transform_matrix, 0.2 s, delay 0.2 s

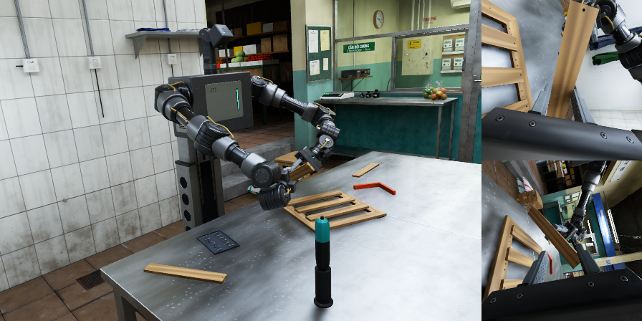R 567 -103 183, -44 90 0, 0 0 100, 54. L 499 23 153, -3 -93 -38, -55 -30 78, 38. Base. Camera 1372 -1080 588, -71 66 -25, 69 72 -7
right matrix: -0.900 -0.003 -0.436 0.567 -0.436 0.000 0.900 -0.103 -0.003 1.000 -0.002 0.183; gripper: 0.054
left matrix: 0.837 -0.546 -0.035 0.499 -0.234 -0.298 -0.925 0.023 0.495 0.783 -0.377 0.153; gripper: 0.038
base: 0.000 0.000 0.000

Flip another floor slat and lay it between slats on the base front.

right matrix: -0.943 -0.003 -0.331 0.561 -0.331 0.001 0.943 -0.139 -0.003 1.000 -0.002 0.170
left matrix: 0.616 -0.766 -0.183 0.509 -0.566 -0.269 -0.779 0.042 0.548 0.584 -0.599 0.137; gripper: 0.032
